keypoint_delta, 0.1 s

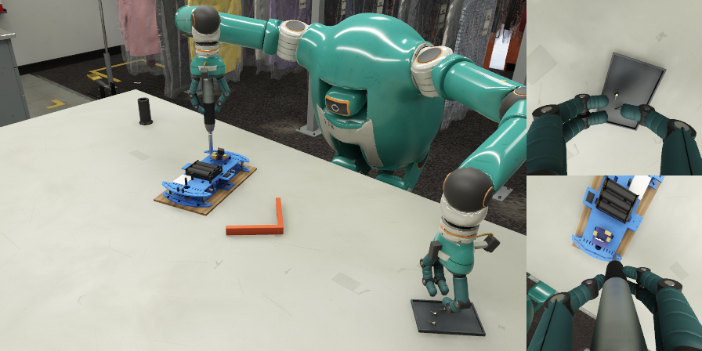R -150 471 1260, -2 100 -1, -100 -2 -4, 21, tips 0 -19 145, 12 19 146, -12 18 146. L 324 623 666, 0 100 0, 16 0 -99, 14, tips 0 16 129, 12 -15 131, -12 -15 131. Base. Camera 651, 0 48 88, 100 0 0

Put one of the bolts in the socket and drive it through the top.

R498515499487499502517500503t500527487i500479491m500481492 L499500499500500496499500505t500500500i500500500m500500500 B500500500
